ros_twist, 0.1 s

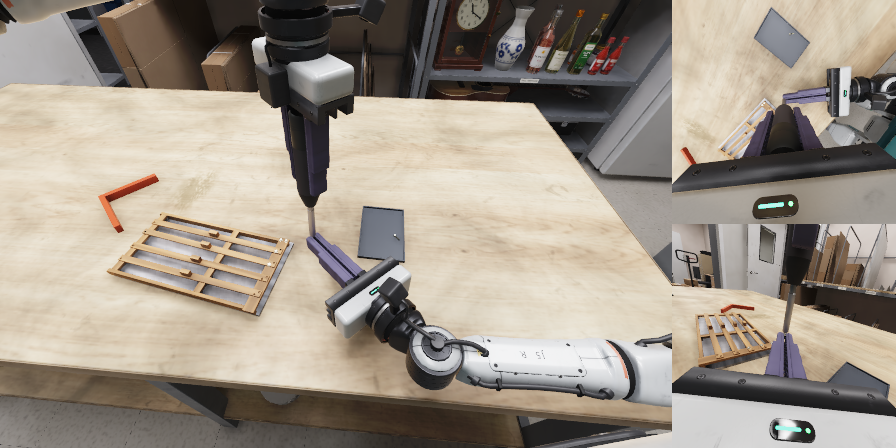R 479 -32 84, 88 47 -10, 47 -88 0, 3. L 488 -30 226, 1 0 -100, -88 -47 -1, 36. Base. Camera 148 -13 500, 66 -11 -74, -16 -99 0

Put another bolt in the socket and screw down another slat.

right_twist: {linear: {x: -0.005, y: 0.003, z: 0.000}, angular: {x: -0.01, y: -0.06, z: 0.00}}
right_gripper: {position: 0.005}
left_twist: {linear: {x: -0.002, y: 0.002, z: -0.011}, angular: {x: 0.00, y: 0.00, z: 0.00}}
left_gripper: {position: 0.026}
cmd_vel: {linear: {x: 0.000, y: 0.000}, angular: {z: 0.00}}
